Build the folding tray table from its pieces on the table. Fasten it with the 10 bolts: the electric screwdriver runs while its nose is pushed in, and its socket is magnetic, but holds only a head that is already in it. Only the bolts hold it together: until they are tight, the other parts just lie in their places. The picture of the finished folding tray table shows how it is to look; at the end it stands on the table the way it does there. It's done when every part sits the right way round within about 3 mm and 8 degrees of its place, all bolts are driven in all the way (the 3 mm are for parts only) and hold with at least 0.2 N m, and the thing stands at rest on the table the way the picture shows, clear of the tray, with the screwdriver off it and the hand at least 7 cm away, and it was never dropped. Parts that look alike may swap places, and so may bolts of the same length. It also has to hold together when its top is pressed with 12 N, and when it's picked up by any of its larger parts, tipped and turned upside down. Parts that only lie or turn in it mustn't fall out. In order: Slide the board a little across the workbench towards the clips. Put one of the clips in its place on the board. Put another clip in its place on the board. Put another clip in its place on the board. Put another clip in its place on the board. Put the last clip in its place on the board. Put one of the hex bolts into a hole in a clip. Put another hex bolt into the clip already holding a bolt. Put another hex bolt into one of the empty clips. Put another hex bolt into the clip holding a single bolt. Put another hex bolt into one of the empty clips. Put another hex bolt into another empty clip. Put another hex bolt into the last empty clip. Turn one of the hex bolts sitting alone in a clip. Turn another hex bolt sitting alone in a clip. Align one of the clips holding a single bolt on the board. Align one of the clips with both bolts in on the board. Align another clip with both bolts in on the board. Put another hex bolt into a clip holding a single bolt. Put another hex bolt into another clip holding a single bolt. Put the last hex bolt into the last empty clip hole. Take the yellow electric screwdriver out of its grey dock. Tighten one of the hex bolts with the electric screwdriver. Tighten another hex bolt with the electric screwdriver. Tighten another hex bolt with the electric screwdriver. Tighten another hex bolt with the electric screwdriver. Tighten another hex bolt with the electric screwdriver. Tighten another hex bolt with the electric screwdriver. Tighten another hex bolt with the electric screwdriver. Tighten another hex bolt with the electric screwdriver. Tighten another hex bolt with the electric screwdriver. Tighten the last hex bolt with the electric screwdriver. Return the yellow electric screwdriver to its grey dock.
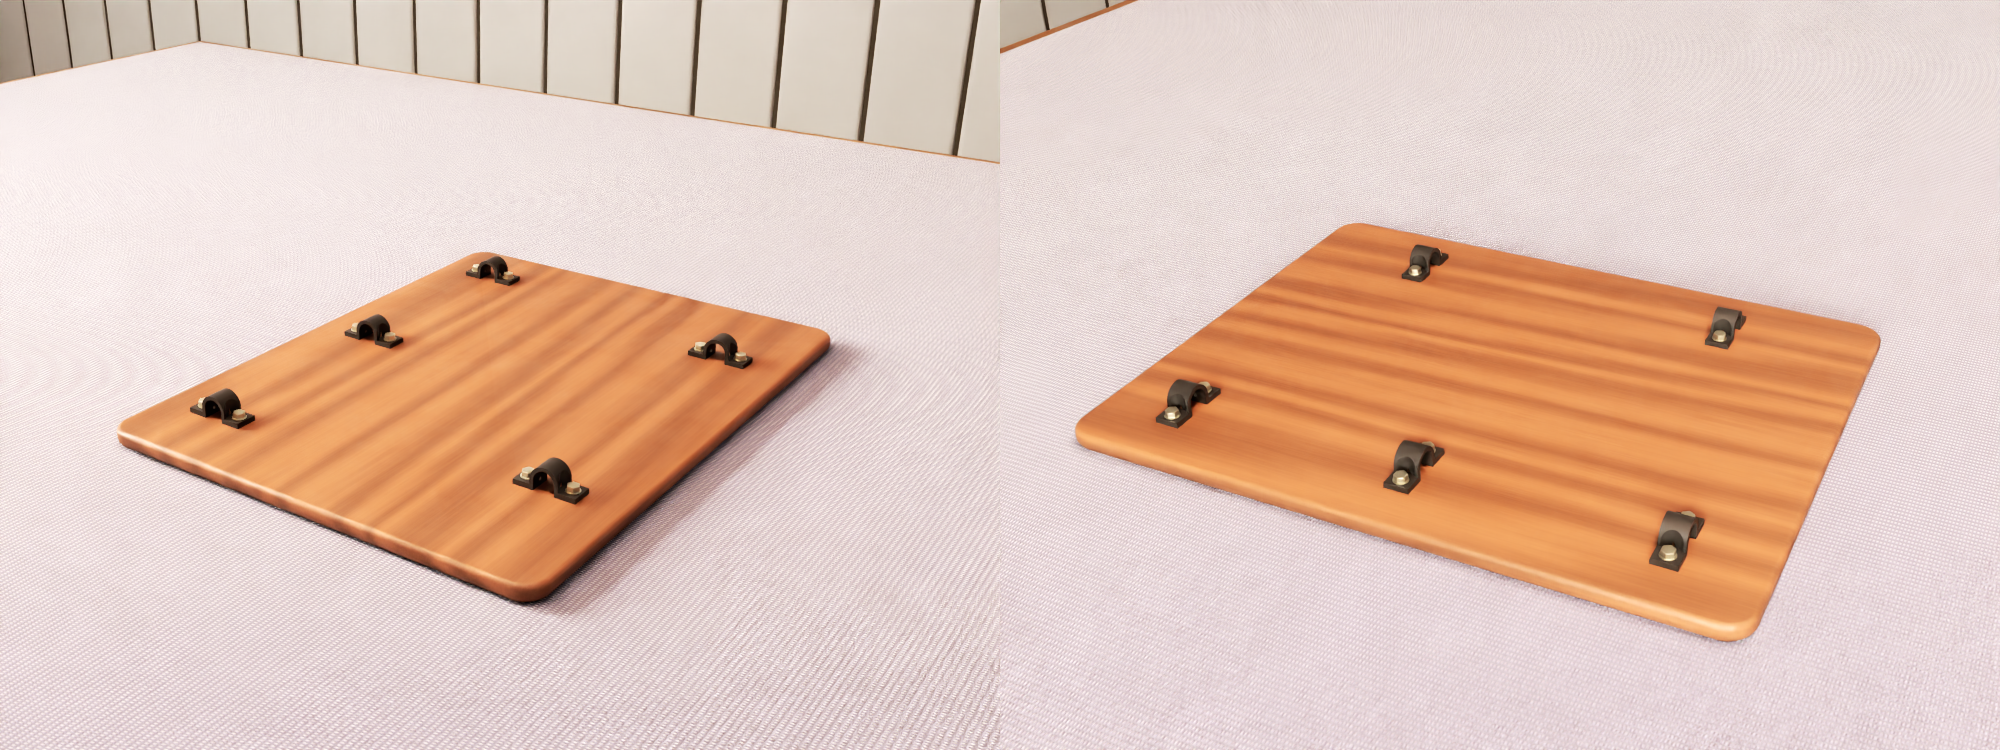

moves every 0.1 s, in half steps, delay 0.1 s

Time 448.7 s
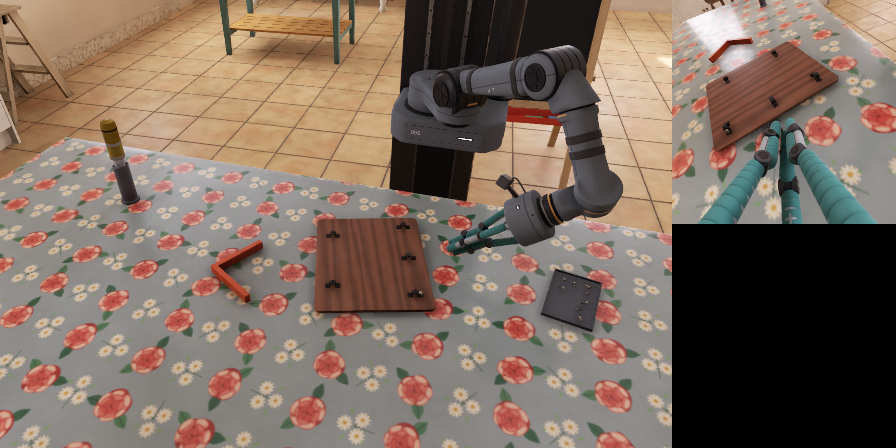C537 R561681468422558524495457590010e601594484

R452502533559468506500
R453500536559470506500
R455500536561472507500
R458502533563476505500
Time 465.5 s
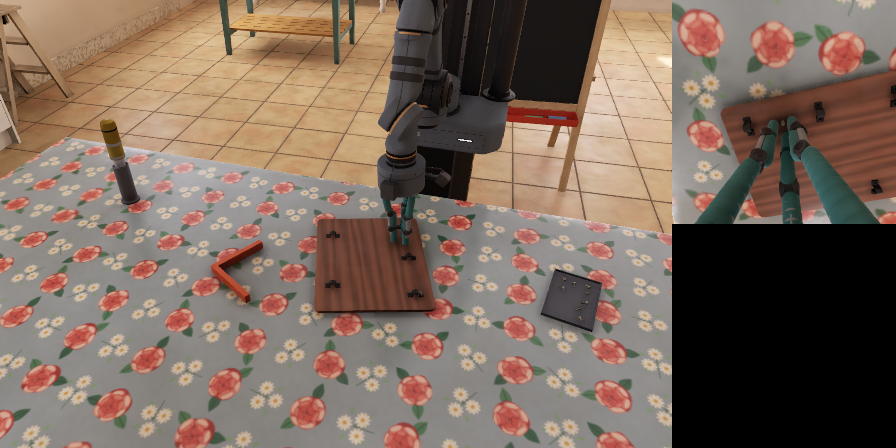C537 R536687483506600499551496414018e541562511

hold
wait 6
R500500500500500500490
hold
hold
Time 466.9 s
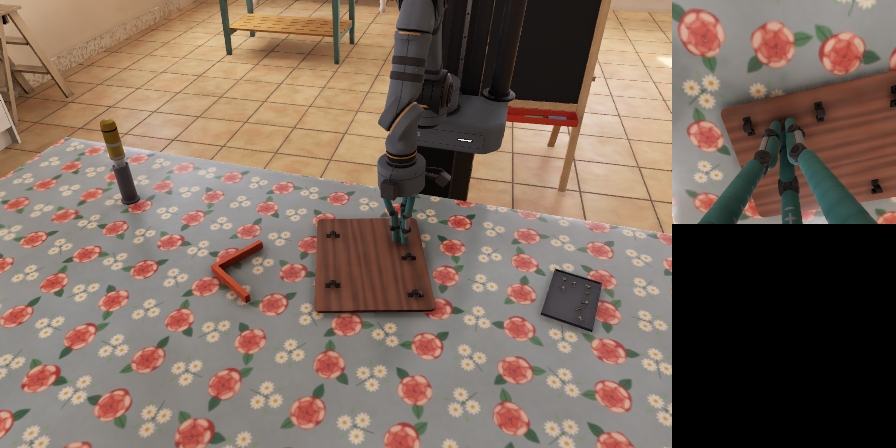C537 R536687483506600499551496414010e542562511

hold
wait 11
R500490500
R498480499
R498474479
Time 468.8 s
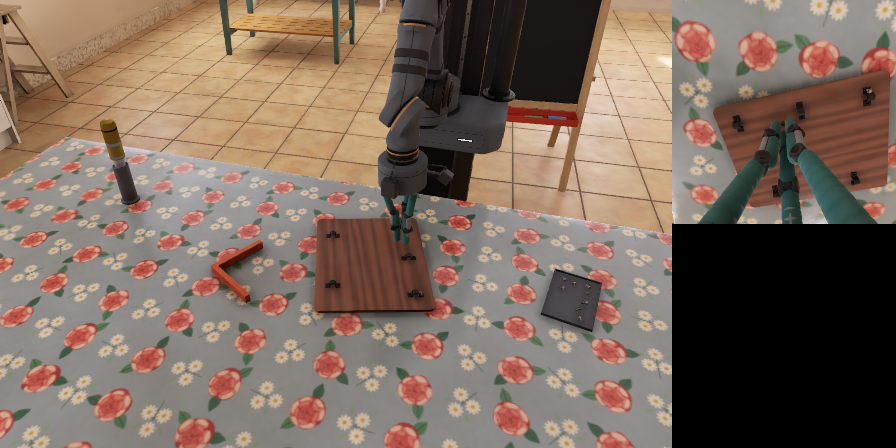C537 R536681472506600499551496414010e543563508

R498498407500500500500
R497498409500500500500
R498498413
R499500424
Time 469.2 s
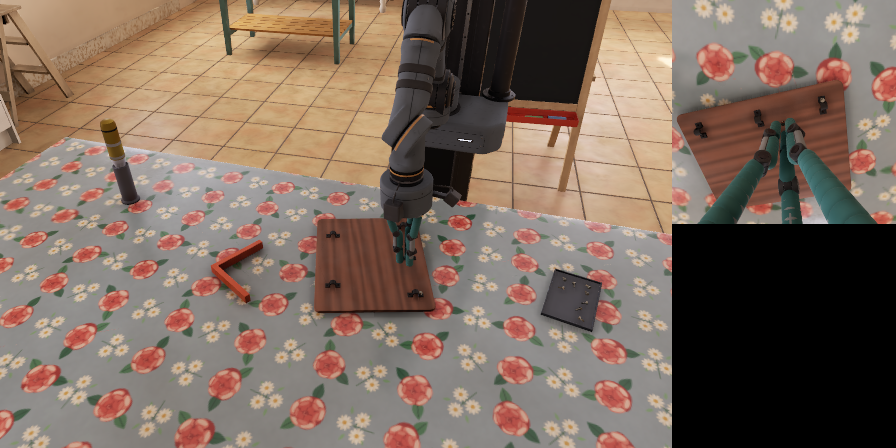C537 R536681453506600501551497414010e543572496

R496500440498500499500
R495500456
R494502471
R498502485
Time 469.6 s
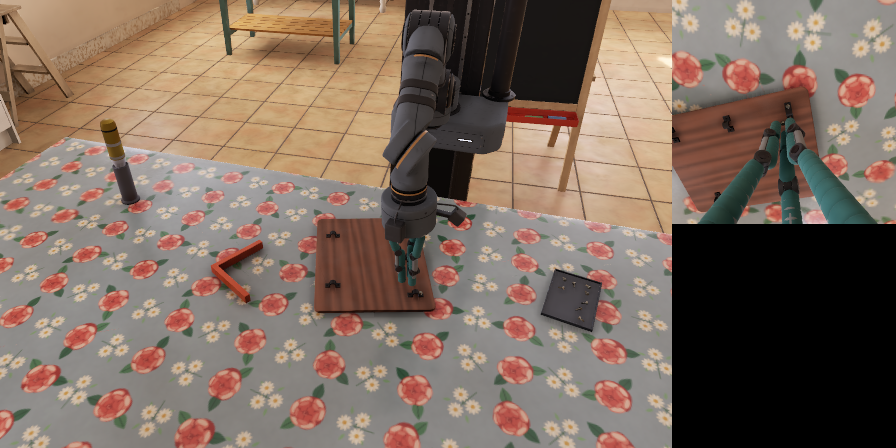C537 R535681441507600501551497414010e542578490

R500500494
hold
hold
hold
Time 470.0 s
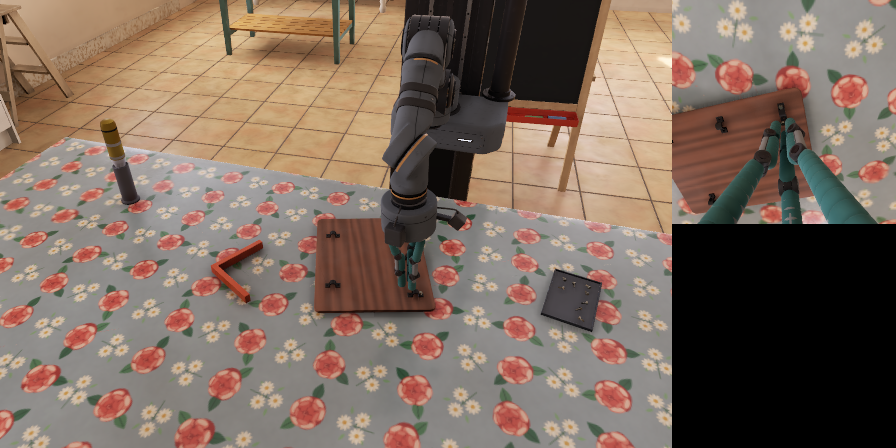C537 R535681440507600500551497414010e542579490

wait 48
R500508500
R498524499501500503500
R498532499
hold
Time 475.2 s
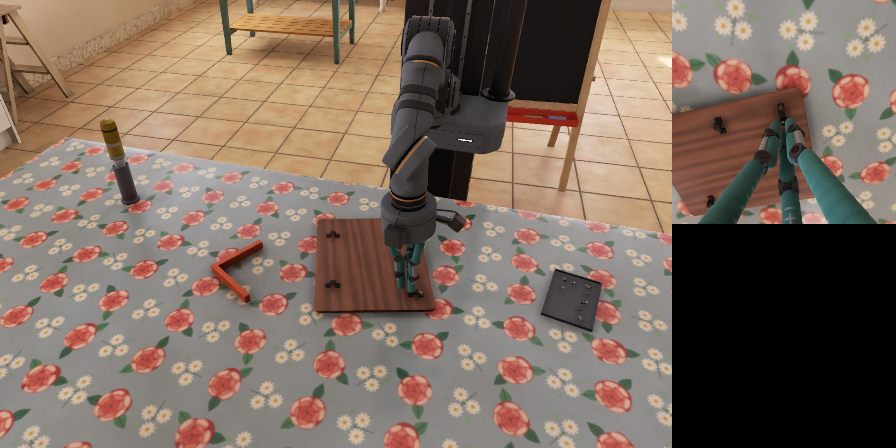C537 R535684440506600501551498414010e542581488

hold
R499500502
hold
hold
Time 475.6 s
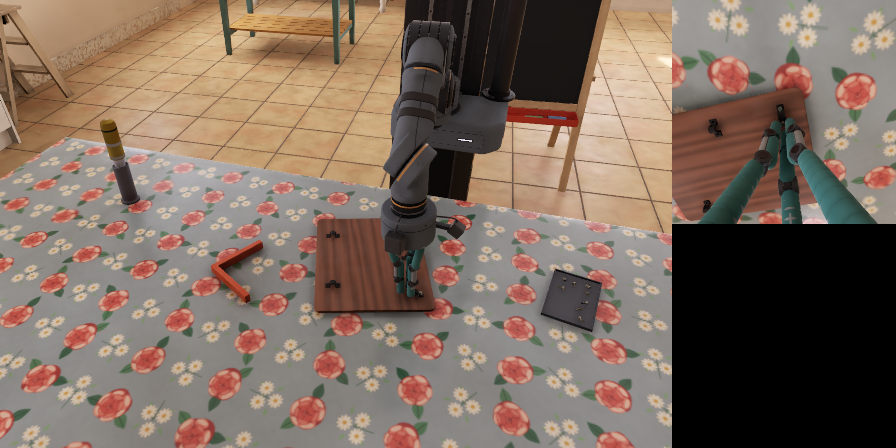C537 R535686440506600501551498414010e542581488

hold
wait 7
R500502500
R500506500
R500506500
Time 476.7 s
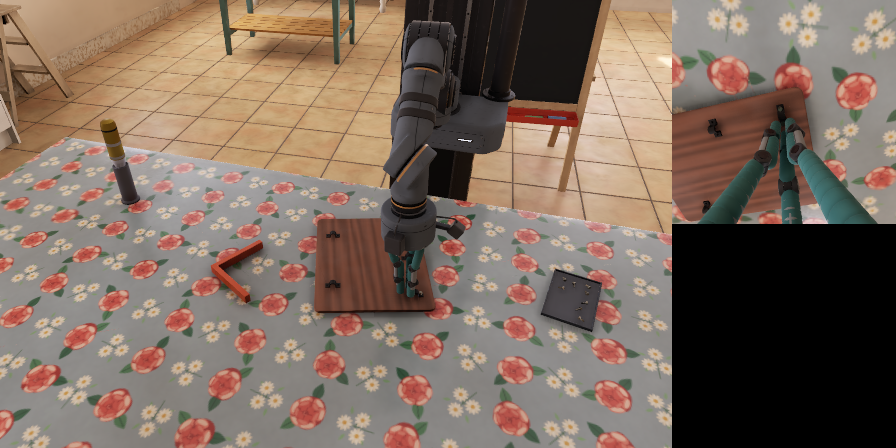C537 R535686440506600501551498414010e542581488

hold
hold
hold
hold
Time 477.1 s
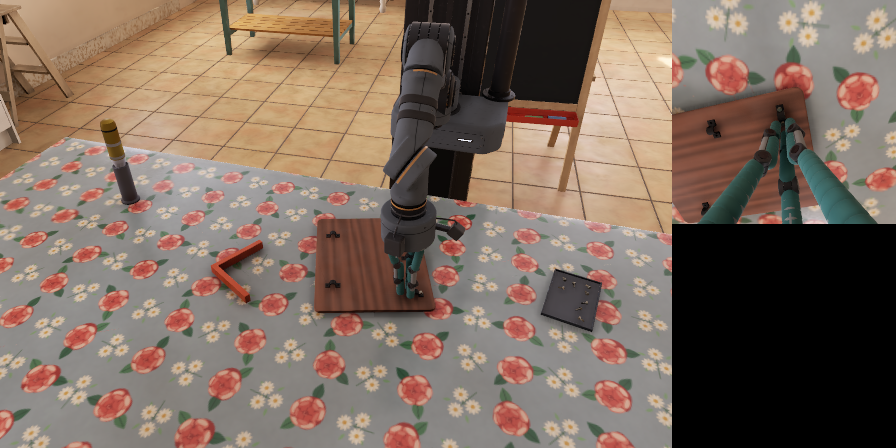C537 R535687440506600501551498414010e542581487

hold
hold
hold
hold
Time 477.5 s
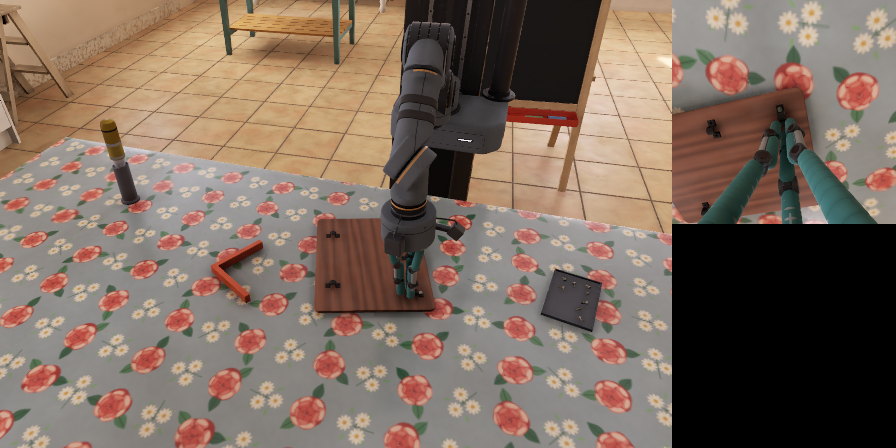C537 R535687440506600501551498414010e542581488

hold
hold
R500500500500500500508
hold
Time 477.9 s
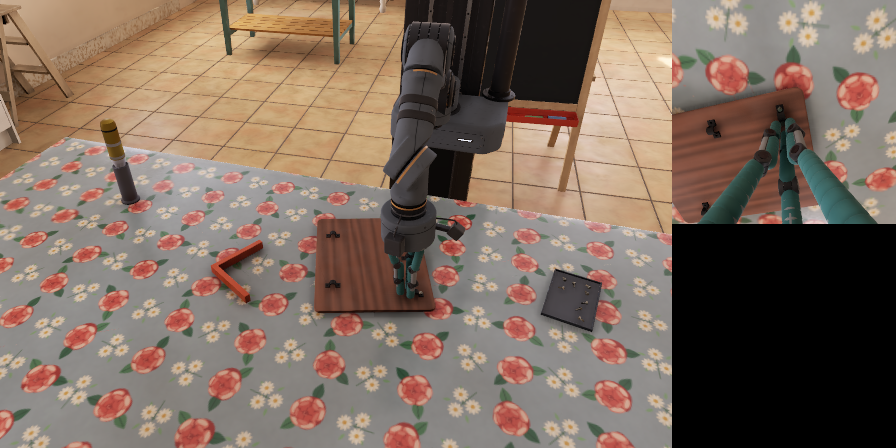C537 R535687440506600501551498414013e542581488

hold
hold
hold
hold
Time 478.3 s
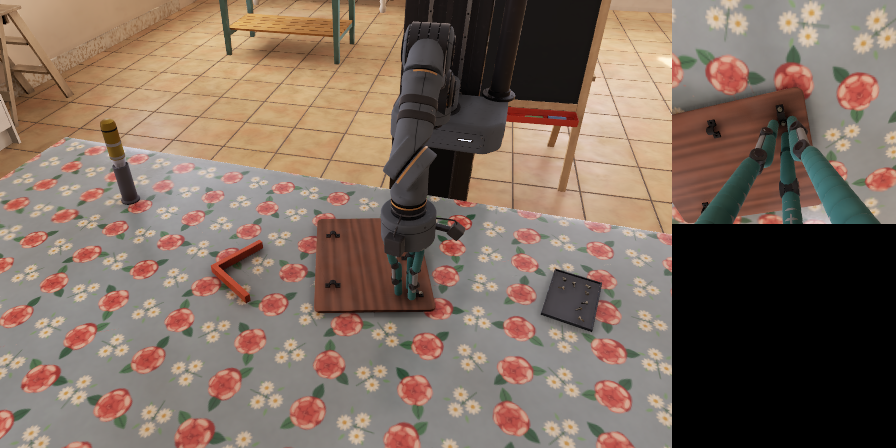C537 R535687440506600501551498414018e542581488

hold
hold
hold
hold
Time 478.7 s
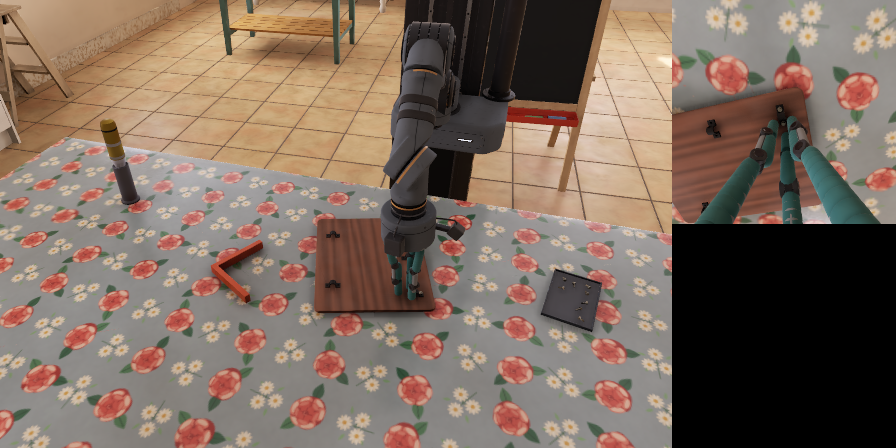C537 R535687440506600501551498414018e542581488

hold
hold
hold
hold
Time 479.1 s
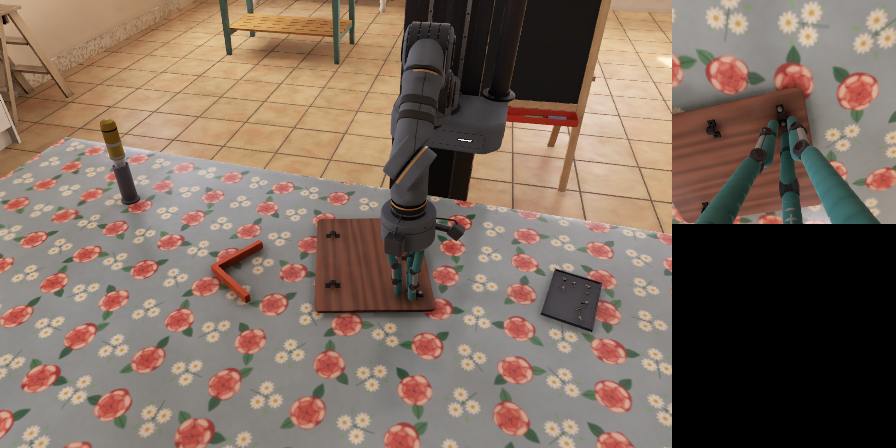C537 R535687440506600501551498414018e542581488

hold
hold
hold
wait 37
R500490500
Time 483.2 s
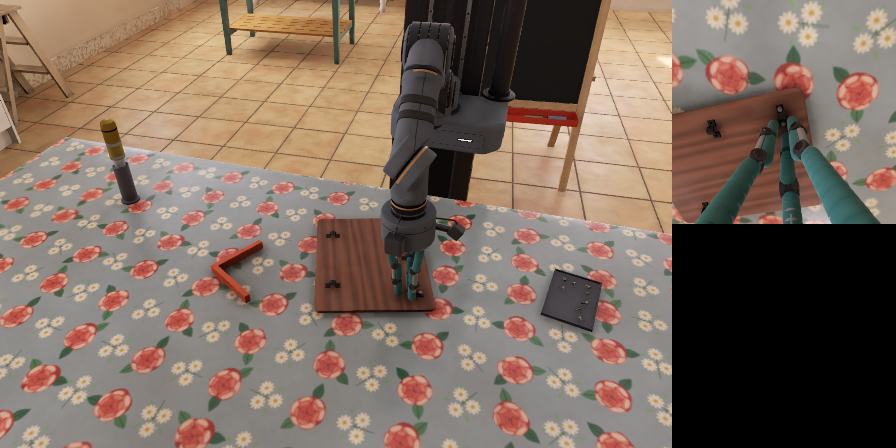C537 R535687440506600501551498414018e542581488

R503476499
R525470501500496500500
R553472506499490502497
R581480509499484502500
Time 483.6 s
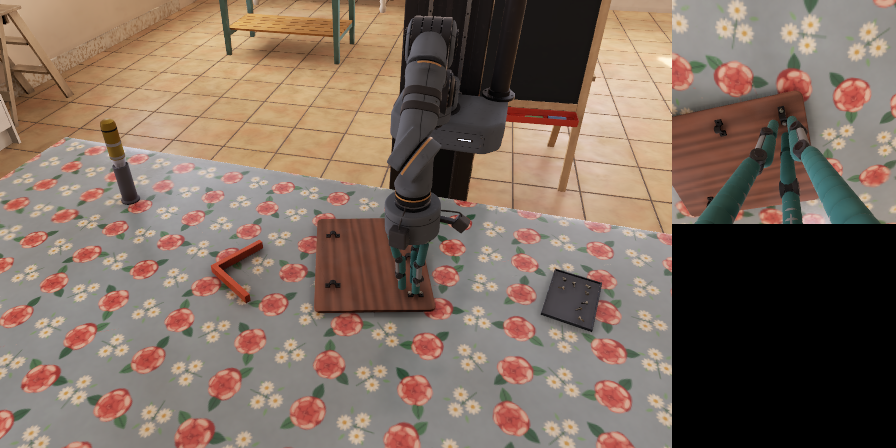C537 R540681440505600500553497415015e546577490

R596490509499482502500
R600498508499480502500
R603500505499480502500
R603502505499480502500
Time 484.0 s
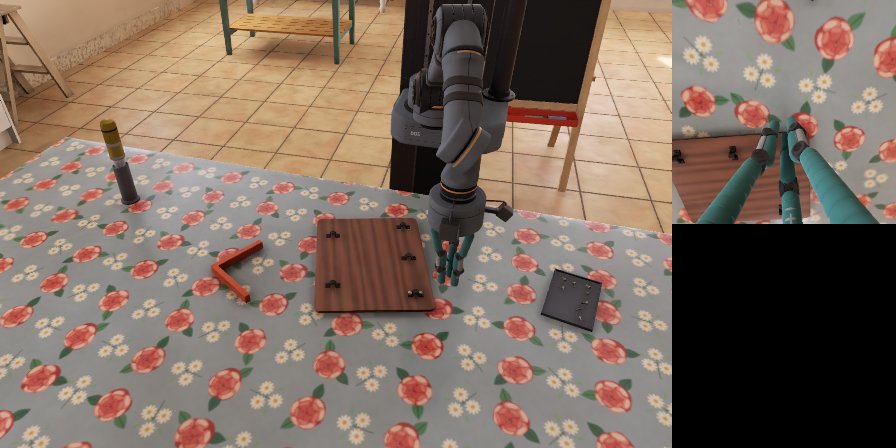C537 R561680442504600500565498424015e560574491

R601504505499478502500
R601506505499480502500
R605508506499480502500
R607508506499480502500
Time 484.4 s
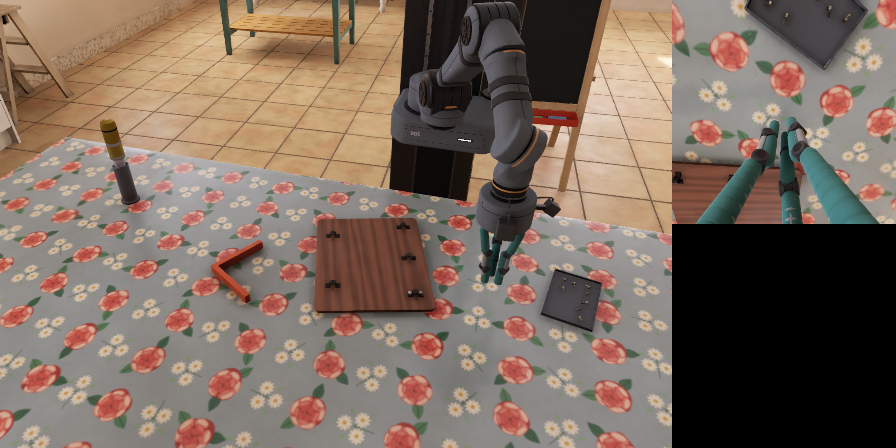C537 R587681443501600500577499437015e574574491

R605506506499480502500
R603502505500480500500
R601502507500480500500
R587504504499482502500
